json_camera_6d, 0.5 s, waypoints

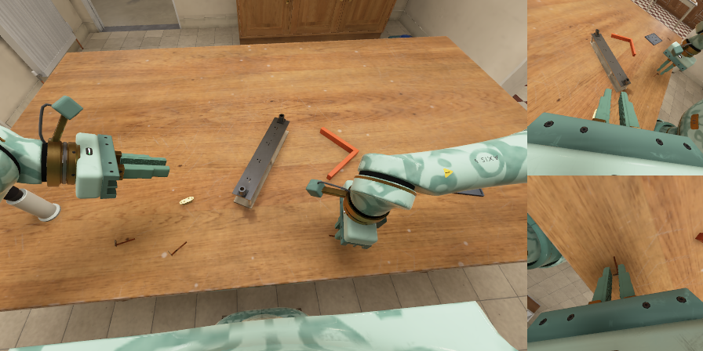R 168 120 481, 0 54 84, 17 -83 53, 13. L -194 -16 415, 74 2 67, 51 64 -58, 15. Base. Camera 516, 0 -54 -84
{"right": {"position": [0.168, 0.120, 0.481], "rotation": [-0.986, -0.139, 0.090, 0.166, -0.831, 0.532], "gripper": 0.013}, "left": {"position": [-0.194, -0.016, 0.415], "rotation": [0.440, -0.767, -0.466, 0.505, 0.641, -0.577], "gripper": 0.015}, "base": [0.000, 0.000, 0.000]}

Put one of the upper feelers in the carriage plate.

{"right": {"position": [0.168, 0.139, 0.511], "rotation": [-0.987, -0.137, 0.089, 0.163, -0.831, 0.532], "gripper": 0.013}, "left": {"position": [-0.194, -0.016, 0.415], "rotation": [0.440, -0.768, -0.466, 0.506, 0.641, -0.578], "gripper": 0.015}, "base": [0.000, 0.000, 0.000]}
